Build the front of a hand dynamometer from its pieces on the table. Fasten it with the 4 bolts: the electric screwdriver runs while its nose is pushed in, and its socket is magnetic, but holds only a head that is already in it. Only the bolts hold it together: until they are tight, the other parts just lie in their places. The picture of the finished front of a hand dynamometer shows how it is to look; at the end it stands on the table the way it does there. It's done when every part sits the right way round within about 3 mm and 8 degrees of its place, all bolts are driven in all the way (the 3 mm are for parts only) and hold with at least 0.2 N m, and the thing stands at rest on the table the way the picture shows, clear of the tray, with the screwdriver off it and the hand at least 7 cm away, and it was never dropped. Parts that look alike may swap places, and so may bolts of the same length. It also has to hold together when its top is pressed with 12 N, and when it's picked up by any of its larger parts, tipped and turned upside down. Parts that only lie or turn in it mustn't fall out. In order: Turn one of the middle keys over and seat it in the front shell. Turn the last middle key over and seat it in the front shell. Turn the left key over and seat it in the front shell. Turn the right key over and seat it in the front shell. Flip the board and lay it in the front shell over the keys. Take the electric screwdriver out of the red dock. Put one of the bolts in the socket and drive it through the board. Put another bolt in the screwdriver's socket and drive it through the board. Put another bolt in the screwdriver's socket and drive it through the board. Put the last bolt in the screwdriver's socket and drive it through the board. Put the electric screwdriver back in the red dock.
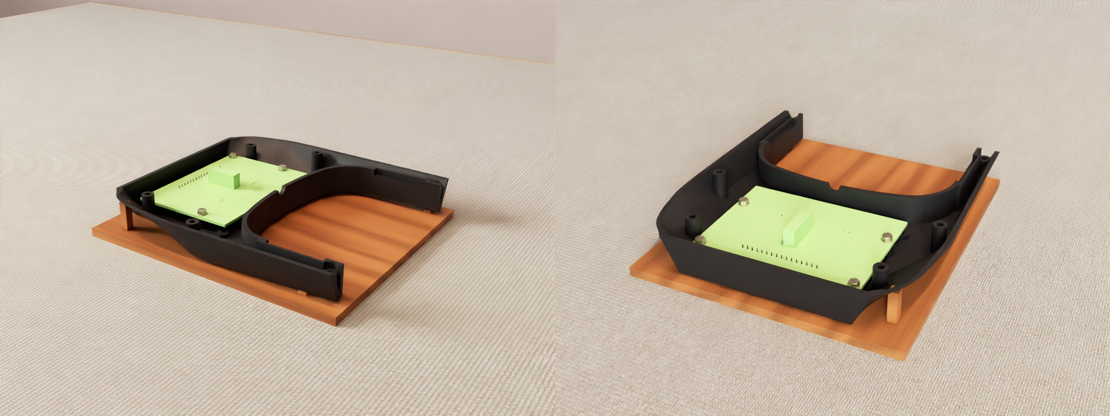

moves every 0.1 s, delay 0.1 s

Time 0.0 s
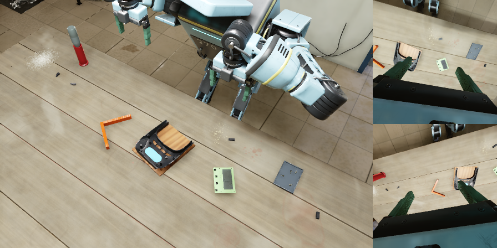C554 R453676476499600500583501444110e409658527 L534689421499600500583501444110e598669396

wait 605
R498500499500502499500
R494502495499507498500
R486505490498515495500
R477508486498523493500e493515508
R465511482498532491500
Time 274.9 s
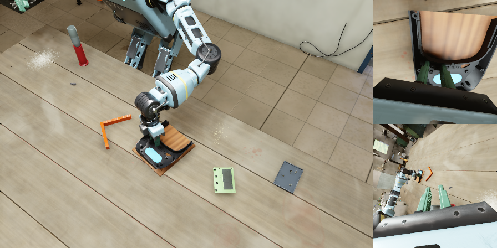C554 R332685535541551424420559497019e298684648 L468763421504600494556493417026e519704479

L501502500
hold
L501502501
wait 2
L502501501
hold
L501502501
hold
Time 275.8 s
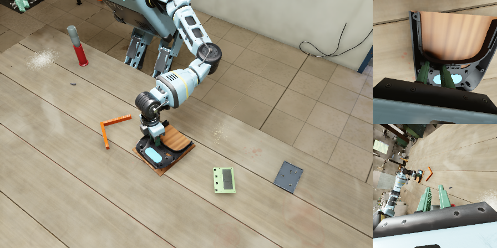C554 R332685535541551424420559497019e298684648 L468763421504600494556493417026e520704479

L500502501
L500502502
L499501502
L499502502501500500500
hold
L499501501
hold
hold
hold
hold
L499501501
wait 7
L499501502
hold
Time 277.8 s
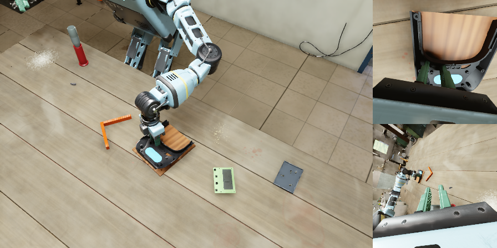C554 R332685535541551424420559497019e298684648 L468763422504600494556493417026e520704479

hold
L499501501
hold
hold
L499501502
hold
L499501501
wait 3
Le497513502
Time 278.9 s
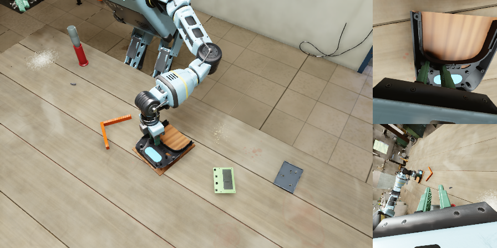C554 R332685535541551424420559497019e298684648 L467763422504600494556493417026e520704479

hold
hold
hold
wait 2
L499501501500501500500
hold
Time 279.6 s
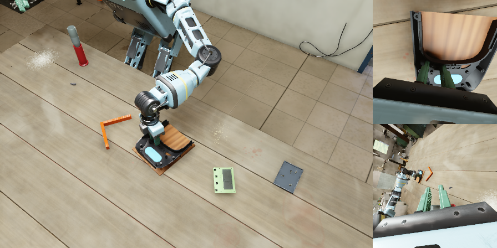C554 R332685535541551424420559497019e298684648 L467763422504600494556493417026e519708480

hold
L499502502
hold
L499501502
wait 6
Le497511502
hold
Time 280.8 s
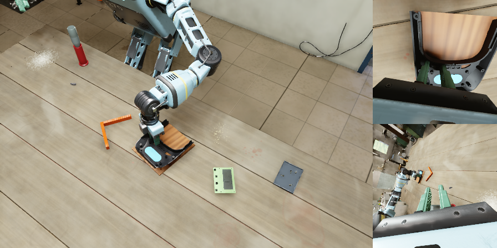C554 R332685535541551424420559497019e298684648 L467763422504600494555493417026e519708480

hold
hold
hold
hold
hold
hold
L499501501
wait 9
Le497510503
hold
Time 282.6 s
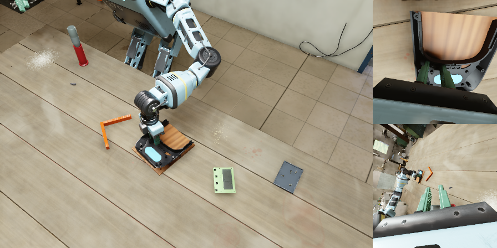C554 R332685535541551424420559497019e298684648 L467763423504600494555493417026e519710481

hold
L500501501
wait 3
L500501501501500500515
L500500501501500500505
hold
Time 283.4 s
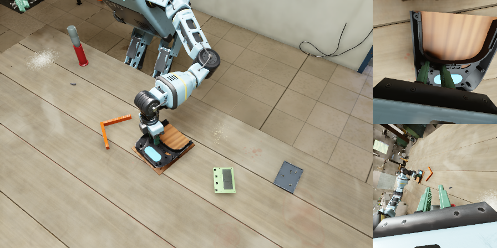C554 R332685535541551424420559497019e298684648 L467763423504600494555493417031e518713481

L499501500500501500495
L501500498
L501499498
L501499499499499500495
L500498500
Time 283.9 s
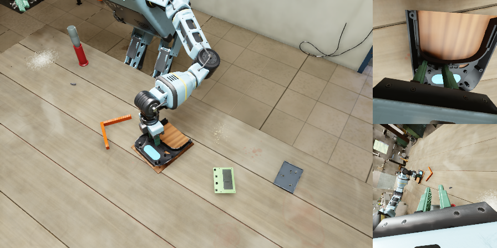C554 R332685535541551424420559497019e298684648 L467763423503600495555494416036e518713481

L500497500500500500500
hold
hold
hold
hold
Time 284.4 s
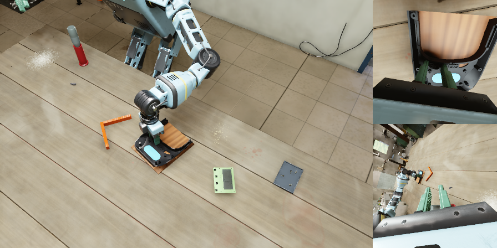C554 R332685535541551424420559497019e298684648 L467762423503600495555494417031e518712481

hold
hold
hold
hold
hold
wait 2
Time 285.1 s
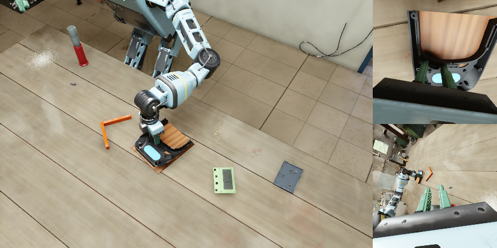C554 R332685535541551424420559497019e298684648 L467762423503600495555494417031e518712481

hold
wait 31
L500499500500500500505
hold
L499499501501500501505
L498498502503500502500
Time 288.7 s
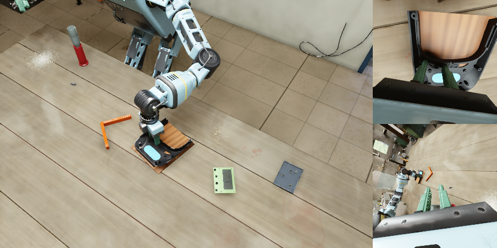C554 R332685535541551424420559497019e298684648 L467762423503600495555494417037e518712481

L498498502503501502500
L498499501502501501500
L499501501502500501500
L499503501501500501506
L500504501500500500503
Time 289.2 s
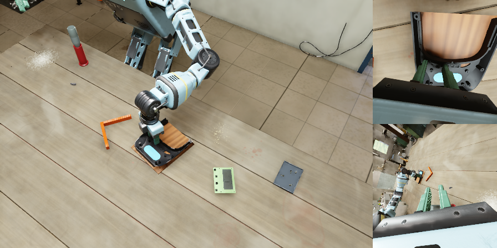C554 R332685535541551424420559497019e298684648 L466761423500600499555499416042e517712481

L500504501
hold
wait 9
L500500500500500500497
L500500500500500500496
L500500500500500500509
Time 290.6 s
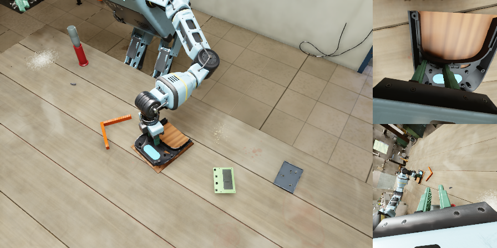C554 R332685535541551424420559497019e298684648 L466762424500600499554499416039e517713481

L500500500500500500497
hold
hold
hold
L500500500500500500509
L500500500500500500497
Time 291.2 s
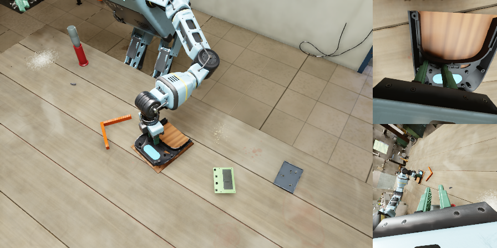C554 R332685535541551424420559497019e298684648 L466762424500600499554499416033e517713481

L500500500500500500497
L500500500500500500497
L500500500500500500497
L500500500500500500497
hold
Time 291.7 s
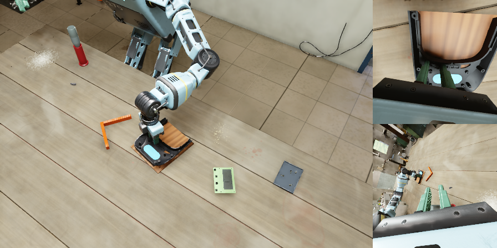C554 R332685535541551424420559497019e298684648 L466762424500600499554499416029e517713481

hold
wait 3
L500500500500500500504
hold
L500500500500500500497
hold
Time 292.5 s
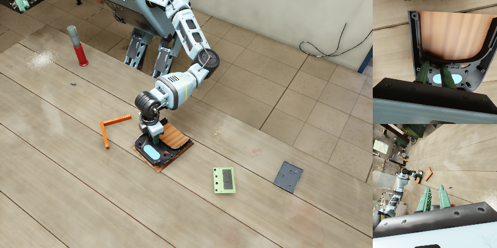C554 R332685535541551424420559497019e298684648 L466762424500600499554499416029e517713481

L500500500500500500505
hold
hold
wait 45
L499499501500500500505
L499497501
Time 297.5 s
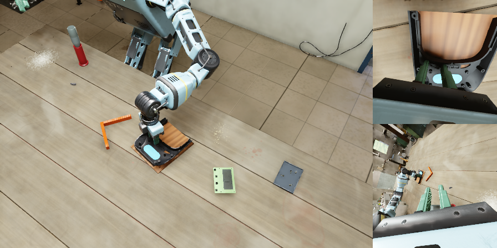C554 R332685535541551424420559497019e298684648 L466762424500600499555499416031e517713481

L499496501
L499498501500500500497
hold
L500502501
L500503500
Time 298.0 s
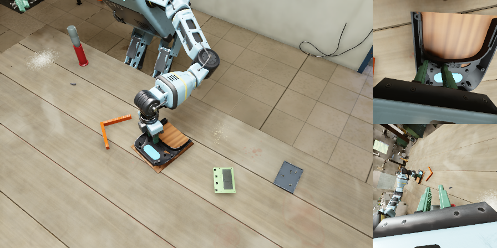C554 R332685535541551424420559497019e298684648 L466761424501600499555499416033e517712481

L500503500
L500502500
L500501500500500500504
hold
L499500500501500500497
